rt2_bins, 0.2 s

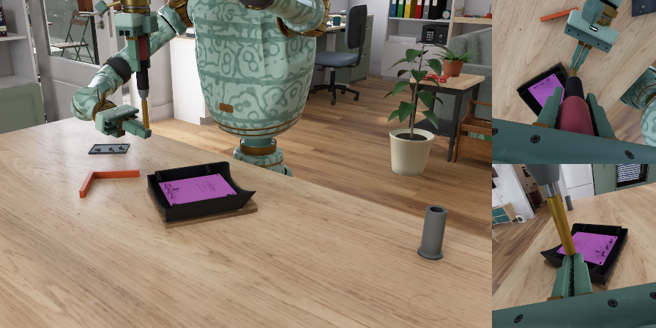R 500 44 897, -17 96 -24, 98 18 0, 4. L 499 50 1071, 0 0 -100, -94 -35 0, 34. Base. Camera 1223 1035 1284, -69 -62 -37, -66 75 0

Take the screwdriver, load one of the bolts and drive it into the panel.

0 128 128 128 128 128 128 255 128 128 128 128 128 128 199 128 128 128
